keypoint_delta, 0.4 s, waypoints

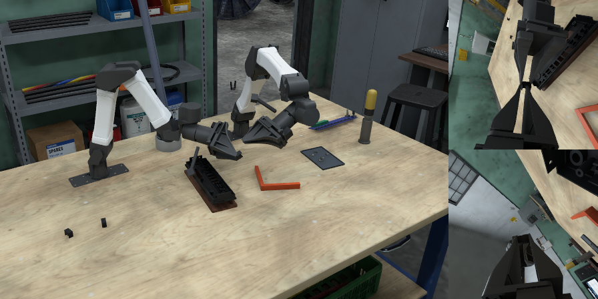R 33 701 1249, 89 4 -44, 20 86 47, 21. L 70 658 1280, -74 53 -41, 31 82 49, 10. Camera 853, 0 48 88, 100 0 0

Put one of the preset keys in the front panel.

R494500519495485499500475495 L500500500500500500500500500
